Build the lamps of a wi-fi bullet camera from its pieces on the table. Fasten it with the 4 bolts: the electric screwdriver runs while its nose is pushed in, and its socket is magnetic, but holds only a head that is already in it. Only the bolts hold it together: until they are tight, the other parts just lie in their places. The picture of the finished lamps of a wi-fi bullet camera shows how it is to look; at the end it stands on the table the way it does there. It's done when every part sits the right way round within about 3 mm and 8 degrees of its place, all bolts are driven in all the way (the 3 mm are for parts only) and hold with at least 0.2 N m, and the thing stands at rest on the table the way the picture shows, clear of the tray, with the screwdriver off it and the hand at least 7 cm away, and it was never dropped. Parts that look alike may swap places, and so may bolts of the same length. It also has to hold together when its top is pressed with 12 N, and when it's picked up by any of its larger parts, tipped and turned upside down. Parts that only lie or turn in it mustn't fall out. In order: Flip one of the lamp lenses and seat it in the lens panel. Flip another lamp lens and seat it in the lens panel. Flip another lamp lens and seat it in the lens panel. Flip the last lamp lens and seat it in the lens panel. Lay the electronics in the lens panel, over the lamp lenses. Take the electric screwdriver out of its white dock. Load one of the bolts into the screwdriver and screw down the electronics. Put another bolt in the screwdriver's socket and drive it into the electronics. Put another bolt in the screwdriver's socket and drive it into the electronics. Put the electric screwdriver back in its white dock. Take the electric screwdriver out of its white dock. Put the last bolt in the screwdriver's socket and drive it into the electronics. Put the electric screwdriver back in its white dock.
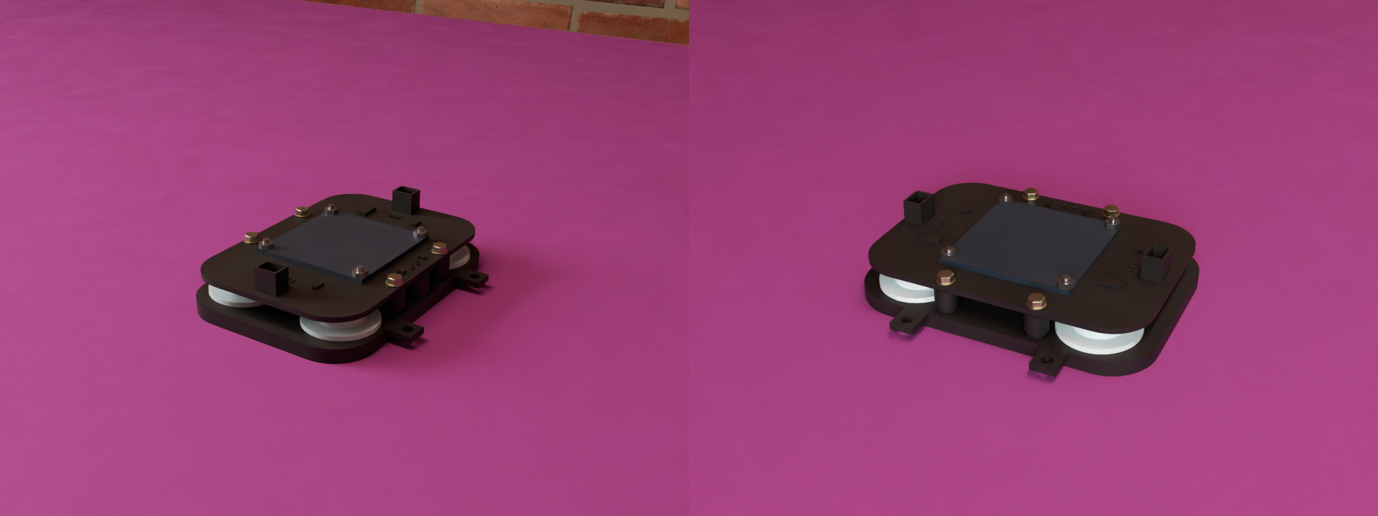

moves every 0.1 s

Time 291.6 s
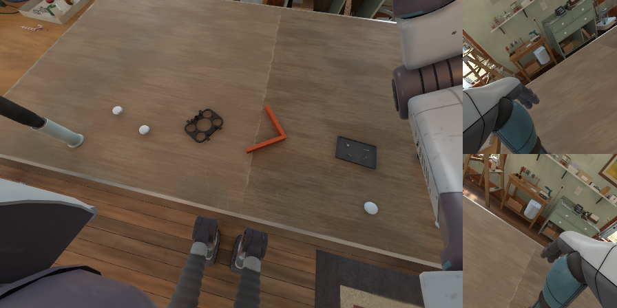C568 R537538386500600500523500597119t521487652i530630654m506630655e602558308 L402538377500600500477500403119t521513652i530370654m506370654e343557284 E513569

hold
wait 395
R500497500 L500497500e498494498
R500491500 L500492500e497487496
R500485499 L500486499e496481495
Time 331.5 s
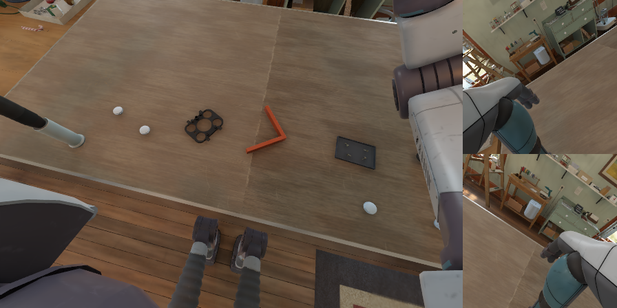C568 R537538386500600500523500597119t521487652i530630654m506630655e602557308 L402538378500600500477500403119t521513652i530370654m506370654e342556283 E513569

R500482499 L499482499e497478495
R500479499e495483497 L499478499e497475495
R500474500501500500500e493480497 L500474500e498471495
R500473500e494476497 L500472500501500500500e498469496
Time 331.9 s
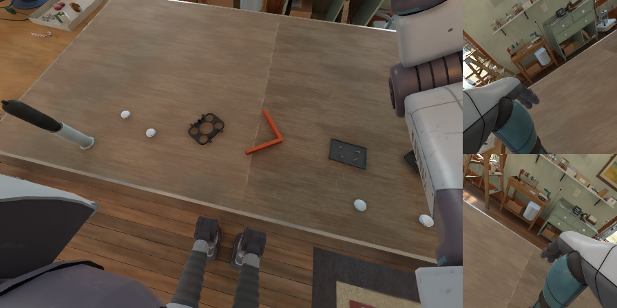C568 R538537388500600500523500597119t521487652i530630654m506630655e601558310 L402537380500600500477500403119t521513652i530370654m506370654e342553284 E513569

R500469500e495471497 L500469500e499467497
R500466500e494468496 L500465500e500464497
R500463500e493465495 L500463500e501462497
R500461500e492464493 L500462500e502462497
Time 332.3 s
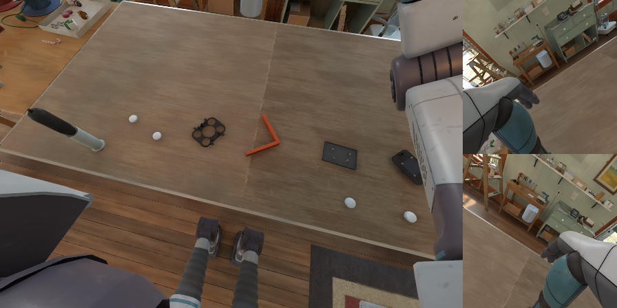C568 R538532391500600501523499597119t521487652i530630654m506630655e599555312 L403532382500600501477501403119t521513652i530370654m506370654e341548286 E513569

R500460499e490463490 L500461500e503461496
R500460499e489462488 L500460500e504460494
R500460499e488461484 L500461499501500499500e505461493
R500462500e487461481 L500462499e506463491
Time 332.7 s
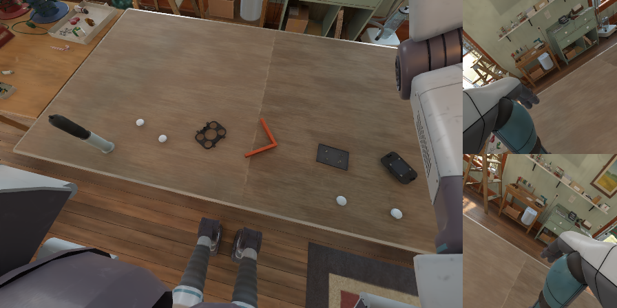C568 R539525393500600501523499597119t521487652i530630654m506630655e598549315 L404525384500600501477501403119t521513652i530370654m506370654e342542289 E513569

R500465499501500499500e485463477 L500465499e508463491
R500468499e483465473 L500468500e509466490
R500472500e481467470 L500472501e511470490
R500477501e480471467 L500477501e512474489
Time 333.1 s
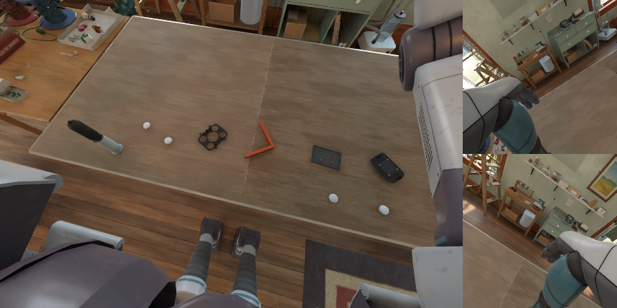C568 R539522396500600501523498597119t521487652i530630654m506630655e597547317 L404522387500600501477501403119t521513652i530370654m506370654e342539291 E513569

R500484501500500501500e479476465 L500483501e513479489
R500490500e478481464 L500488501e514485490
R500496501499500500500e478486465 L500493501499500500500e514490491
R501501502e478491467 L501500501e514495492
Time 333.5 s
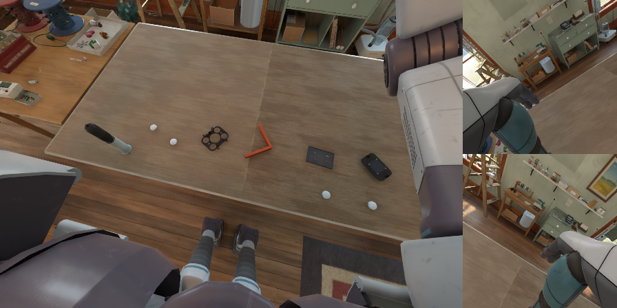C568 R540529401500600500523500597119t521487652i530630654m506630655e595554319 L406528392501600501477501403119t521513652i530370654m506370654e344544295 E513569

R501505502e482495471 L500504502499500501500e513499493
R500505500500500500500e486496475 Le511500494
Re490495481 Le508499495
hold
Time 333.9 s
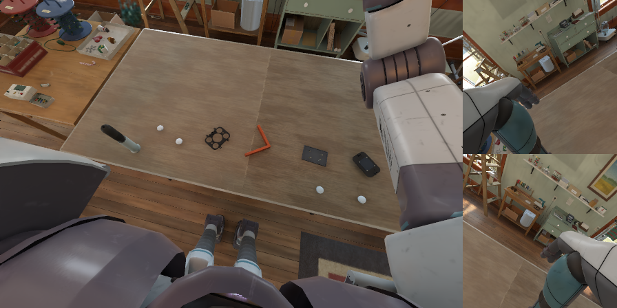C568 R543543408500600500523500597119t521487652i530630654m506630655e593566320 L407542400500600500476500403119t521513652i530370654m506370654e348556300 E513569

hold
hold
hold
B499502500
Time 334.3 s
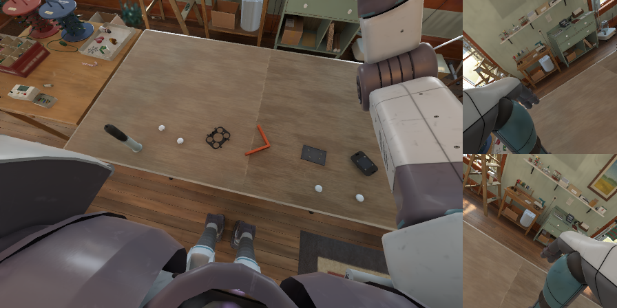C568 R543544409500600500523500597119t521487652i530630654m506630655e593567320 L408544401500600500477500403119t521513652i530370654m506370654e349557301 E513569

B495507500
B491512500
B487517500
B484522501
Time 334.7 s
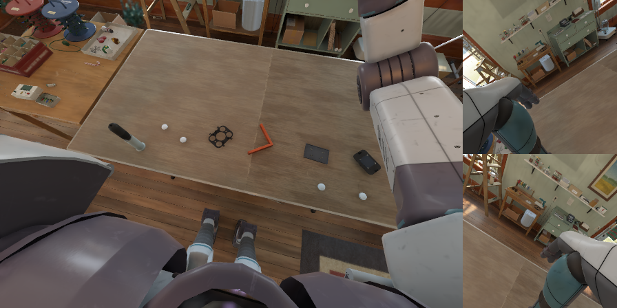C568 R543544409499600500523500597119t521487652i530630654m506630655e592567320 L407543401500600500477500403119t521513652i530370654m506370654e348557301 E513569

B481526501
R498498500 B479530500
B476533500
B475535500
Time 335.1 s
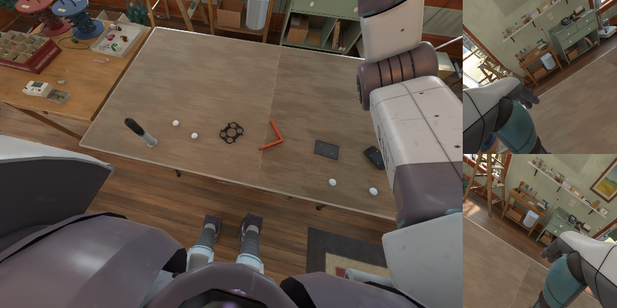C568 R543544409500600500523500597119t521487652i530630654m506630655e592567320 L407543401500600500477500403119t521513652i530370654m506370654e348557301 E513569

B474536501
B473537501
B473537501
B473536500
